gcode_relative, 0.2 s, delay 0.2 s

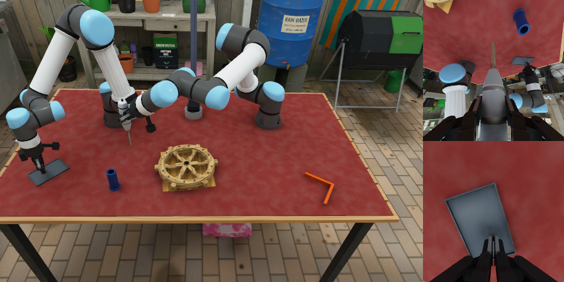R 480 -646 48, 0 -1 -100, 87 49 0, 2. L 473 -245 331, -45 -61 -65, 80 -60 1, 37. Camera 1388 25 1001, -76 5 -65, 3 100 4

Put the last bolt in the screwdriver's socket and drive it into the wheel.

T1 G91 G1 X0.1 Y0.3 Z11.3 A0.0 B0.2 C0.2 S0.0
T2 G91 G1 X4.1 Y-4.1 Z-5.2 A0.0 B0.0 C0.0 S27.2
